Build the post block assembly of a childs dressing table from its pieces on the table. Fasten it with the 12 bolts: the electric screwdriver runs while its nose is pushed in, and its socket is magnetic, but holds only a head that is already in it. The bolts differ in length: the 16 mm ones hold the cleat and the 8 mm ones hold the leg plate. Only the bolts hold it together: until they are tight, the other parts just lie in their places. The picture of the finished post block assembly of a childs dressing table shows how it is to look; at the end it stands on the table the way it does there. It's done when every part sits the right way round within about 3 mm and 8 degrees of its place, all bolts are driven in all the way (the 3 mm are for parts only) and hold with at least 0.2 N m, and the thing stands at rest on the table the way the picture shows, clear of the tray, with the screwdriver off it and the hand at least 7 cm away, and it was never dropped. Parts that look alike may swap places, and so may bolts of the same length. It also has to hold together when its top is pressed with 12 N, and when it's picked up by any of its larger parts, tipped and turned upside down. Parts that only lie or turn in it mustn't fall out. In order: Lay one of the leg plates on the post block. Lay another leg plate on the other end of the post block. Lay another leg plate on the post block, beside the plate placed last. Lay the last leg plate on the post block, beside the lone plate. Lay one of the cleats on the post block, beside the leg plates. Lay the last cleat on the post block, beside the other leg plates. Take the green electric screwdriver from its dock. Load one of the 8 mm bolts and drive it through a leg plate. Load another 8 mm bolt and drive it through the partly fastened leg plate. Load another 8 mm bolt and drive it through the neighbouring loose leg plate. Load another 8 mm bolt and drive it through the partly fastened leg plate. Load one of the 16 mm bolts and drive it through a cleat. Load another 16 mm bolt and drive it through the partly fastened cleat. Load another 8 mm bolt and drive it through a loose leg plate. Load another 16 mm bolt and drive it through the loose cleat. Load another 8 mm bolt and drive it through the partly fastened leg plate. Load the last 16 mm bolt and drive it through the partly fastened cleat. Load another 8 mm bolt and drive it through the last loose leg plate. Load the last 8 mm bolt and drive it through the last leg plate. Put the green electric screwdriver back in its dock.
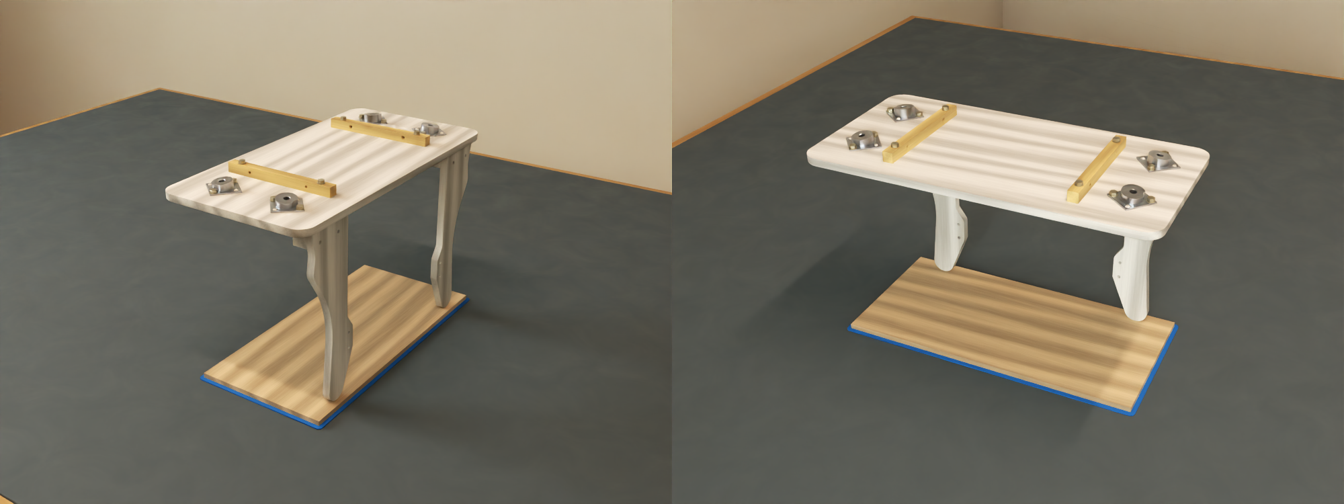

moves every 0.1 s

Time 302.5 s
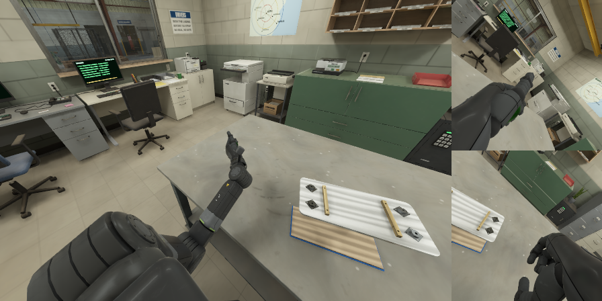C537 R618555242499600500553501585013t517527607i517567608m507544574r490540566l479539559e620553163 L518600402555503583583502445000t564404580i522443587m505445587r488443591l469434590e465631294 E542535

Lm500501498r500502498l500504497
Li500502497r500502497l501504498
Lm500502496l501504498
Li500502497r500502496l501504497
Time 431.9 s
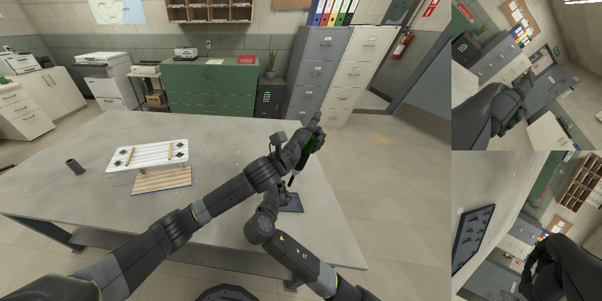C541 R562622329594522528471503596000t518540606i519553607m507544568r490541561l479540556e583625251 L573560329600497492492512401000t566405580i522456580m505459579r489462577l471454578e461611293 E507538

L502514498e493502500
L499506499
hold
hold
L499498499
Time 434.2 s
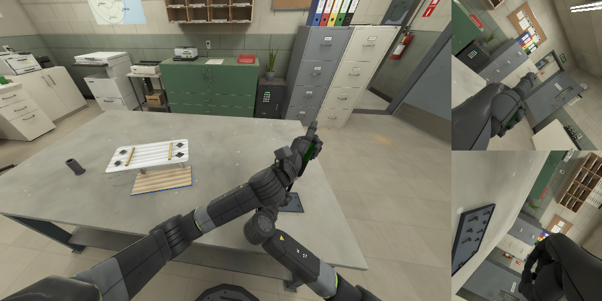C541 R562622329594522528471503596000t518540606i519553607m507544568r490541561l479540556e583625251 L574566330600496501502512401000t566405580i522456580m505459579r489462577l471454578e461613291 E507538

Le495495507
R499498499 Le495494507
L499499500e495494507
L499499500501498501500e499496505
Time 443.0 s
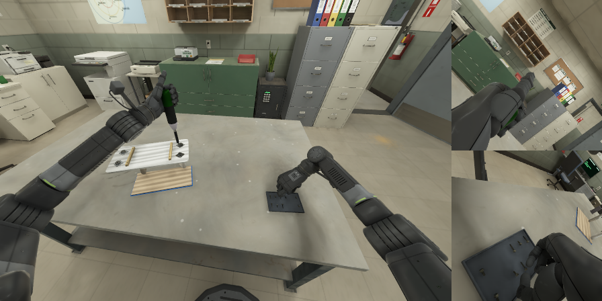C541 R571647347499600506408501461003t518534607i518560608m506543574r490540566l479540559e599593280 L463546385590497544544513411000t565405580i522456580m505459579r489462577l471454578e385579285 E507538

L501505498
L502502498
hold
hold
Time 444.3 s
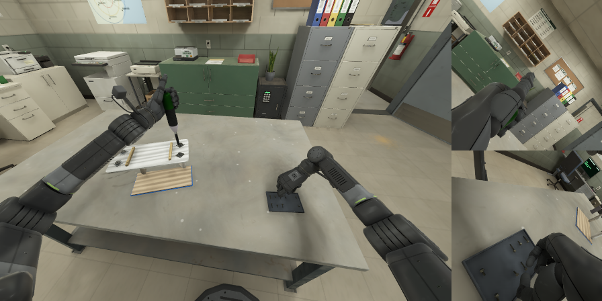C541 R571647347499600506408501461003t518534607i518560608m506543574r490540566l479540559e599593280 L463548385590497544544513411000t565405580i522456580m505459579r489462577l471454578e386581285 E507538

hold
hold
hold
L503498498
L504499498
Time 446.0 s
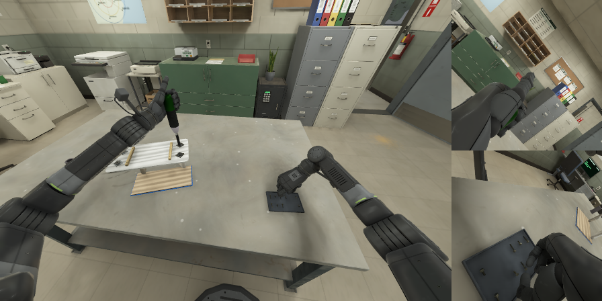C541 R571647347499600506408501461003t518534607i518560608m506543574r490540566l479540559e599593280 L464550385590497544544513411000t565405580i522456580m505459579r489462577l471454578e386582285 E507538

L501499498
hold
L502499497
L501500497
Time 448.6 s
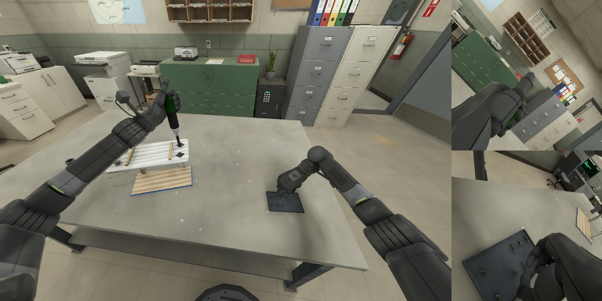C541 R571647347499600506408501461003t518534607i518560608m506543574r490540566l479540559e599593280 L464551385590497544544514411000t565405580i522456580m505459579r489462577l471454578e387583285 E507538

L502505500
L502505500
L502505501
hold
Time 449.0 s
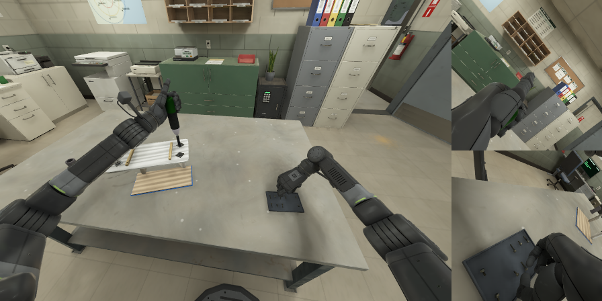C541 R571647347499600506408501461003t518534607i518560608m506543574r490540566l479540559e599593280 L465552385590498544543514411000t565405580i522456580m505459579r489462577l471454578e387583285 E507538

L501505501
L501505500
hold
L501504500
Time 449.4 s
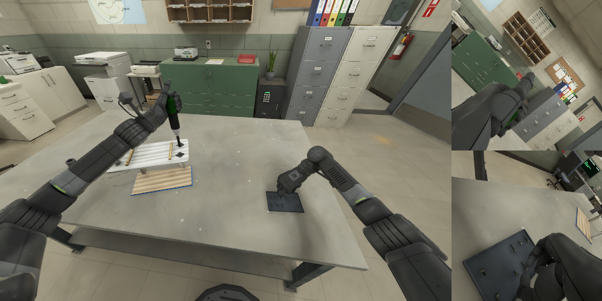C541 R571647347499600506408501462003t518534607i518560608m506543574r490540566l479540559e599593281 L465552386590499544543514411000t565405580i522456580m505459579r489462577l471454578e387583286 E507538

hold
hold
hold
hold
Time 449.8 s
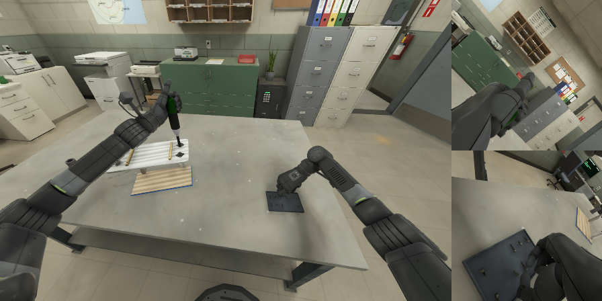C541 R571647347499600506408501461003t518534607i518560608m506543574r490540566l479540559e599593280 L465552386590499544543514411000t566405580i522456580m505459579r489462577l471454578e387583286 E507538

L501504500e516529499
hold
L500506500
hold
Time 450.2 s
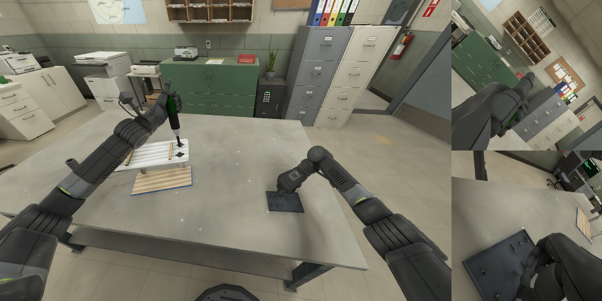C541 R571647347499600506408501461003t518534607i518560608m506543574r490540566l479540559e599593280 L465552386590499544543514411000t566405580i522456580m505459579r489462577l471454578e390589286 E507538

hold
L501505500
hold
R500500499
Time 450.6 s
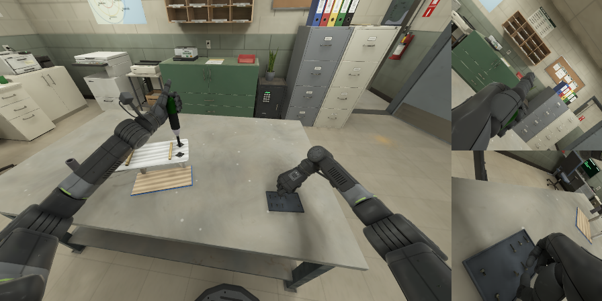C541 R571647347499600506408501461003t518534607i518560608m506543574r490540566l479540559e599593280 L465553386590499544543514411000t566405580i522456580m505459579r489462577l471454578e391589286 E507538

R501502498 L500506500
R502505496
R502509495
R502511495
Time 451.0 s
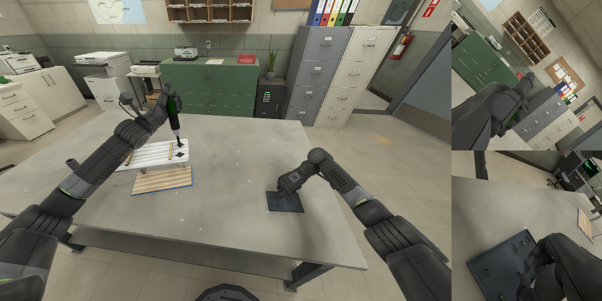C541 R571649346499600506408501461003t518534607i518560608m506543574r490540566l479540559e599594280 L465553386590499544543514411000t566405580i522456580m505459579r489462577l471454578e390589286 E507538

R502511497
R501509499
R500505499
R499502499
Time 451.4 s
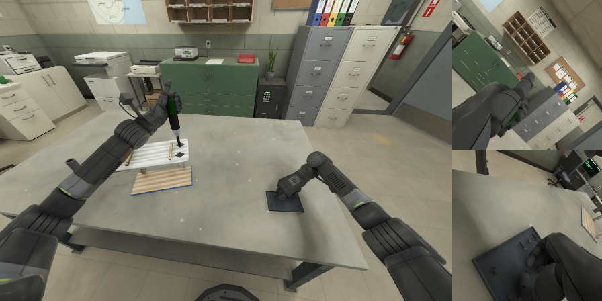C541 R572653346499600506408501461003t518534607i518560608m506543574r490540566l479540559e599595279 L465553386590499544543514411000t566405580i522456580m505459579r489462577l471454578e390589285 E507538

L501506500
Ri500500501
hold
R500500500
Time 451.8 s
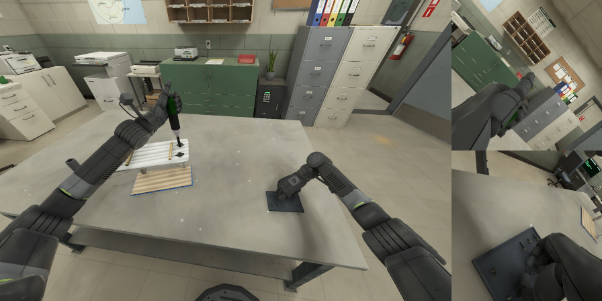C540 R572653346499600506408501462002t518534607i518560607m506543574r490540566l479540559e599595279 L465553386590499544543514411000t566405580i522456580m505459579r489462577l471454578e390589286 E507538

Lm500500494
hold
Rt500502500i500499501
Rt500502499i500498500m500500499r500500499
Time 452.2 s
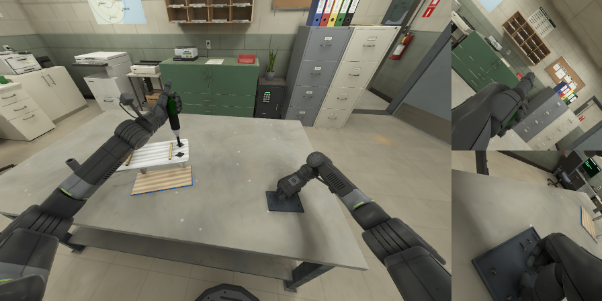C540 R572653346499600506408501461002t518534607i518560608m506543574r490540566l479540559e599595279 L465553386590499544543515411000t566405580i522456580m505459579r489462577l471454578e391589286 E507538

Rt500504498i500496498m500500497r500500497l500500498
R501501500t500504498i500496498m500500497l501500497
R500501500t500502499i500498499m500500497r500500497
Rt500502500i500498500m500500497r500500497l501501498
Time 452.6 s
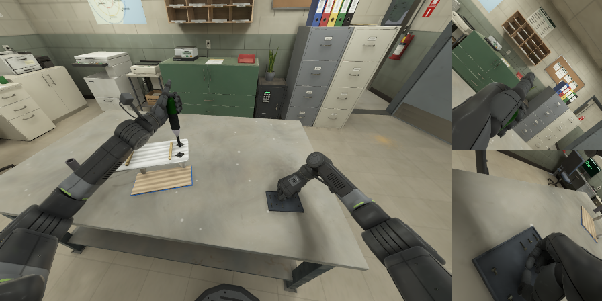C541 R572653346499600506408501461000t518538605i519556606m506543571r490540563l479540557e598595279 L465553386590499544543515411000t566405580i522456580m505459579r489462577l471454578e390589286 E507538

Rt500501500m500500497r500500497l500500498
R500501499t500502499i500498500m500500497r500500497l500500498
Rt500501500m500500497r500500497l500500498
Rt500502500i500498500m500500497l500501498
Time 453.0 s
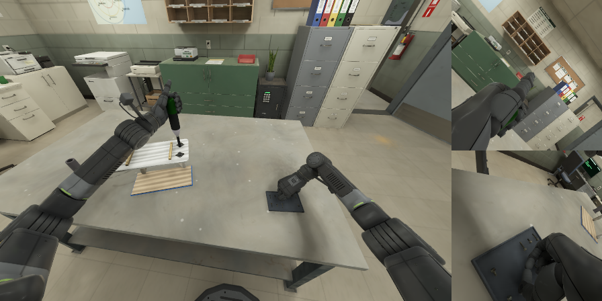C541 R571653346499600506408501461000t518540605i519554606m506543567r490540559l479540554e599596279 L465553386590499544543515411000t566405580i522456580m505459579r489462577l471454578e391589286 E507538

Rr500501498l500501498
Rt500502499i500498500m500501498l500501498
Rt500503499r500501498
Rm500501498r500501499l500501499
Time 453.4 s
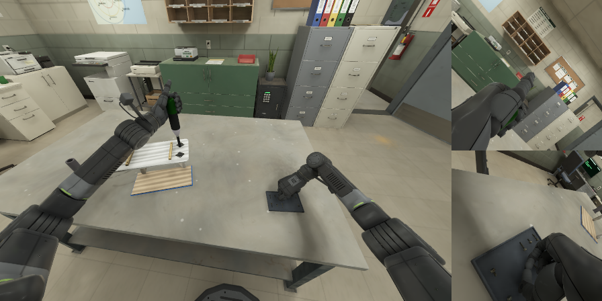C540 R571653346499600506408501461000t518540605i519554606m506544564r490541557l478541552e599596279 L465553386590499544543515411000t566405580i522456580m505459579r489462577l471454578e391589286 E507538

Rm500501499
Ri500497500r499501499
Rr499501499 L500506501
hold
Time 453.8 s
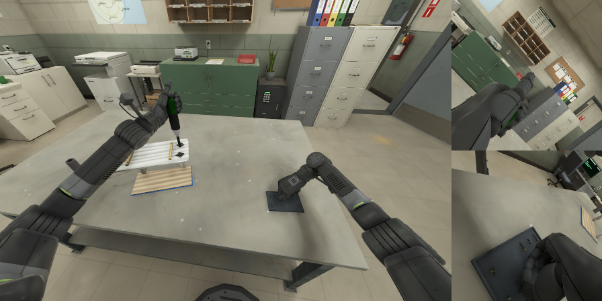C540 R571653346499600506408501461000t518540605i519553606m506545563r490542556l478542551e599596279 L465553386590499544543515411000t566405580i522456580m505459579r489462577l471454578e391589286 E507538

hold
Rt500504498
Rt500503498
R501501500t500502499 L501506501
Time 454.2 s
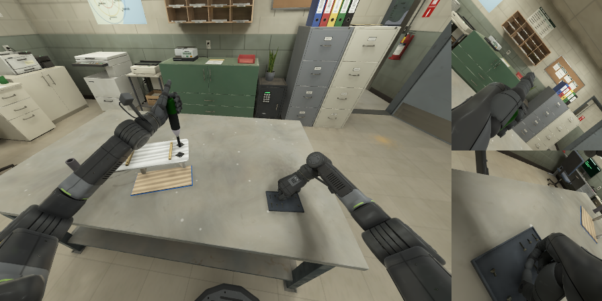C540 R571653346499600506408501461000t518540605i519553607m506545563r490543556l478542551e599596279 L465553386590499544543515411000t566405580i522456580m505459579r489462577l471454578e390589286 E507538

R501500500i500498500m500500501r500500501l501499501
R501499500i500499500m500499502r500500502l501499502
R501497500m500499503r500499502
R501497500t500501500m500499503r500499502l500499502
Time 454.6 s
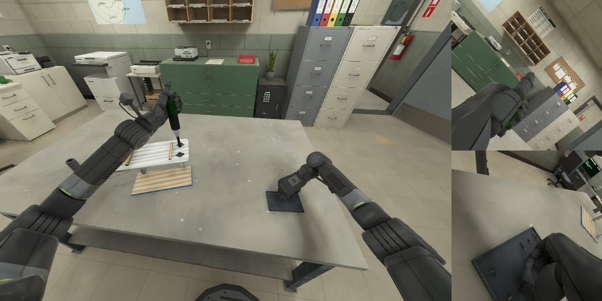C541 R572653345499600506408501461000t518540605i519554607m506544565r490542558l479541553e599595279 L465553386590499544543515411000t566405580i522456580m505459579r489462577l471454578e390589286 E507538

hold
Rm500500502r500500502
Rl501500501
Rm500500502
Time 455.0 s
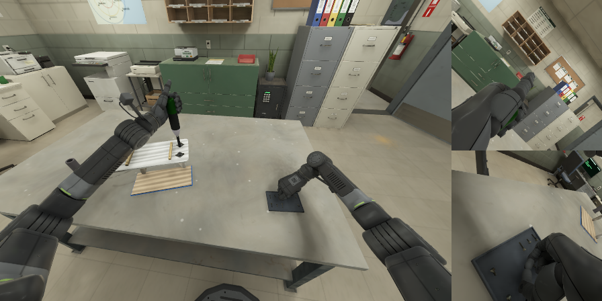C541 R572652346499600506408501461000t518540606i519554607m506543568r490542560l479540554e599595279 L465553386590499544543515411000t566405580i522456580m505459579r489462577l471454578e390589286 E507538

Rr500500501
Rl500500501
hold
hold
hold
hold
hold
hold
hold
hold
hold
hold
hold
hold
Ri500498499
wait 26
R500496500 L499503500
R500491499 L498500500
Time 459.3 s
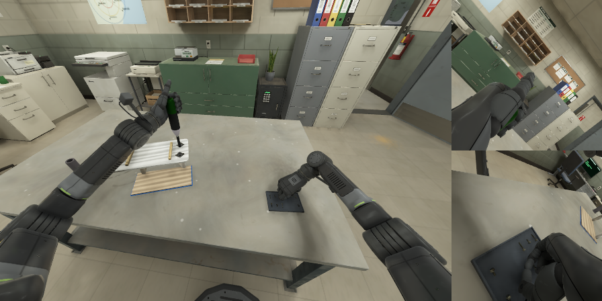C541 R572652346499600506408501461000t518540606i519553607m506543568r490541561l479540555e599595279 L465553385590499544543514411000t566405580i522456580m505459579r489462577l471454578e390589285 E507538

R500485499501502500500 L497498499
R499482497503505500500 L497497498
R498481495506510500500 L498496498
R498481493509515500500 L499495498i500500495
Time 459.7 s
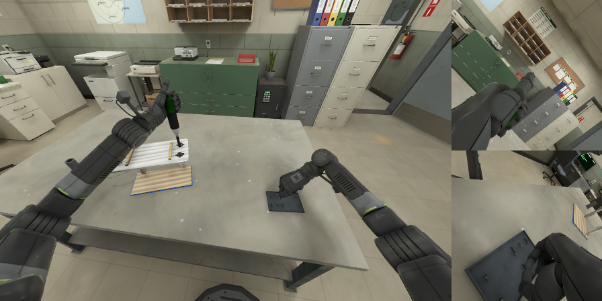C541 R571645344500599512405504470000t518540606i519553607m506543568r490541561l479540555e604595274 L464552385590498544544513411000t566405580i522456580m505459579r489462577l471454578e390589285 E507538

R497481492512520500500 L500493498
R496482491513522500500 L501491498
R495483490514523500500 L501487498
R496483490514523500500 L501485498
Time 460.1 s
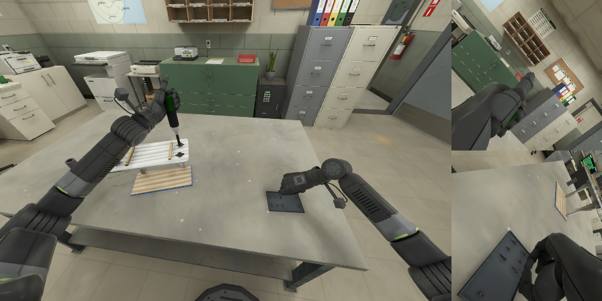C541 R570638341507596528400507501000t518540606i519553607m506543568r490541561l479540555e614598260 L464549385590497544544513411000t566405580i522456580m505459579r489462577l471454578e390588285 E507538

R496483490514523500500 L503482497499501501500
R495484491514523500500 L508479494499502501500
R495485491515523498500 L519482488500505501500
R495487491515522496500 L531487482500508501500
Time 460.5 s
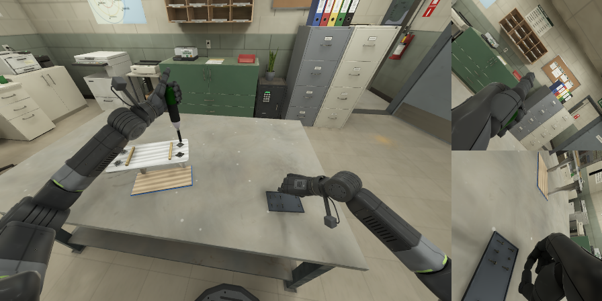C541 R569633338518590541405506529000t518540606i519553607m506543568r490541561l479540555e619600248 L467543383591497541541513410000t566405580i522456580m505459579r489462577l471454578e390584288 E507538

R494489492514520493500 L541494476500512501500e505496508
R494491493514519490500 L547497472500513501500e507497509
R494493494514519487500 L549498471500514501500
R494494494514519486500 L550498471499514501500
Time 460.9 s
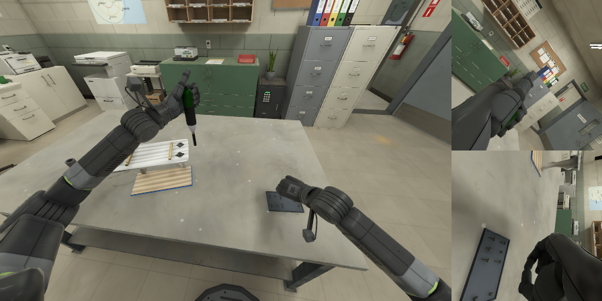C541 R566628334543575550419509557000t518540606i519553607m506543568r490541561l479540555e615606244 L487542371597497523523513404000t565405580i522456580m505459579r489462577l471454578e393584292 E507538

R494494494514519485500 L551498470500514501500e515499514
R494495494513519484500 L551499470500514501500
R495495495513519484500 L551499470500514501500e518498516
R495495495513519484500 L551499471500514501500
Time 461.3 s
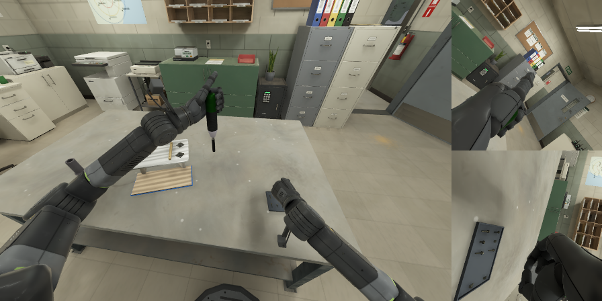C541 R565625332569555547438511578000t518540606i519553607m506543568r490541561l479540555e603617245 L507542359600497504504513401000t565405580i522456580m505459579r489462577l471454578e400585297 E507538

R495495495513519484500 L550498471500514501500e522495518
R495495495513519484500 L550498471500514501500
R495496496513518485500 L550498471500514501500e524491518
R495496496512516486500 L551499472500514501500
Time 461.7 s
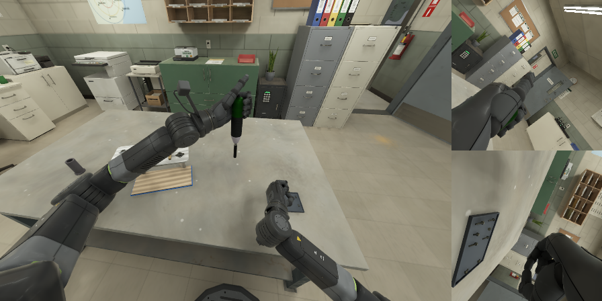C541 R563623329588532535461506592000t518540606i519553607m506543568r490541561l479540555e590624248 L527542348599497485485513402000t565405580i522456580m505459579r489462577l471454578e410584304 E507538

R497496497509512489500i500499500 L549498473500514501500
R498497498506508493500 L546498474500513501500
R499498499503504496500 L536498479500510501500e521488513
L525498484500507501500
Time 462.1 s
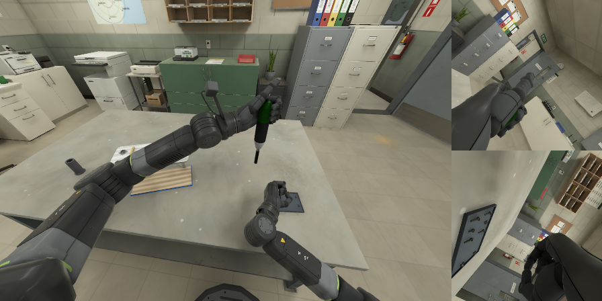C541 R562622328593522528471502596000t518540606i519553607m506543568r490541561l479540555e583625250 L543542338595497469470512405000t565405580i522456580m505459579r489462577l471454578e421580310 E507538

L512498492
L504498496
hold
R500499499 L499498499501500501500
